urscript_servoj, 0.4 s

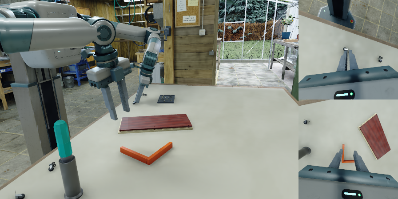R joints 77 61 -81 109 -90 80 -109, 566 -320 912, 3 21 -98, 40 89 20, 44. L joints 77 38 -105 113 -88 82 -80, 411 187 783, -38 6 -92, -39 89 22, 9. Torso joints 702. Base. Camera 882 -897 1156, -33 89 -30, 94 33 -5
servoj([1.3523, 1.0638, -1.4156, 1.8989, -1.5672, 1.3950, -1.9107]) # right
rq_move(167) # right
servoj([1.3506, 0.6656, -1.8392, 1.9788, -1.5325, 1.4282, -1.3904]) # left
rq_move(238) # left
set_torso([0.702])
set_base([0.000, 0.000, 0.0000])

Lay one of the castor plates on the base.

servoj([1.3498, 0.6649, -1.8397, 1.9788, -1.5325, 1.4283, -1.3895]) # left
rq_move(255) # left
set_base([0.000, 0.000, -0.0001])
